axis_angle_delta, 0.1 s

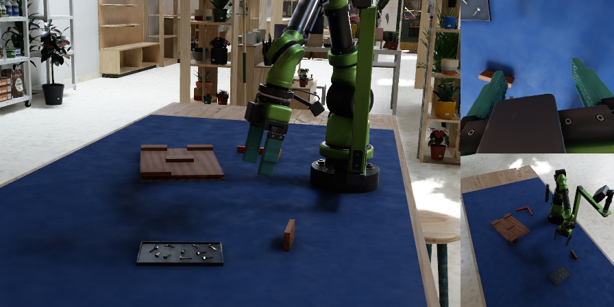R 161 365 132, 20 10 -98, 46 -89 0, 94. Camera -34 1545 434, 20 -95 -23, -98 -21 2

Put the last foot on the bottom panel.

position: -3.8 3.3 -0.6; rotation: 0.02 0.04 -1.00 10.5
